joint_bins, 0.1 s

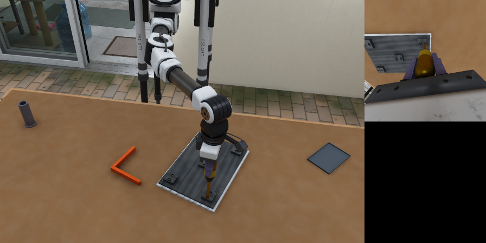R joints -3 98 -99 40 -78 90 -40, 882 274 932, 0 0 -100, 99 -13 0, 35. Torso joints 620. Base. Camera 1552 299 1671, -75 -13 -64, -17 98 1

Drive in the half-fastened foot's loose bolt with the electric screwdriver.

128 128 128 128 128 128 127 2 128 128 128 128
